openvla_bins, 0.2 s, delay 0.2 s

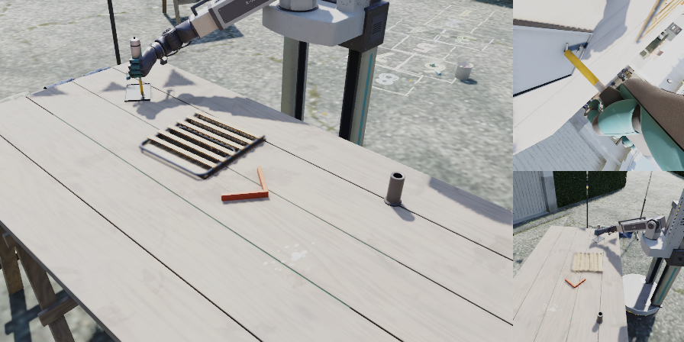R -496 -370 1866, -98 20 -8, 21 78 -59, 0, tips 36 65 102, 19 31 73, 6 29 74, -8 26 69, -21 27 70. Base. Camera 853, 1 -83 -56

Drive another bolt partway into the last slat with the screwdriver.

127 129 126 128 106 113 0 128 128 128 128 128 128 128 127 129 128 128 128 128 128 128 128 128 128
